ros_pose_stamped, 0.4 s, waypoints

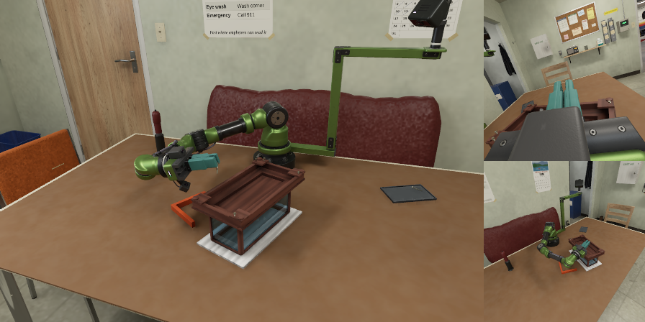R 494 -27 247, -1 97 22, 99 4 -12, 6. Camera 1206 332 625, -84 -33 -43, -35 94 -3
pose: {position: {x: 0.4944, y: -0.0273, z: 0.2472}, orientation: {x: -0.464, y: -0.416, z: -0.516, w: 0.588}}
gripper: {position: 0.0060}

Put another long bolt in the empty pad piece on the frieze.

pose: {position: {x: 0.5182, y: -0.0739, z: 0.2092}, orientation: {x: -0.418, y: -0.376, z: -0.610, w: 0.559}}
gripper: {position: 0.0000}
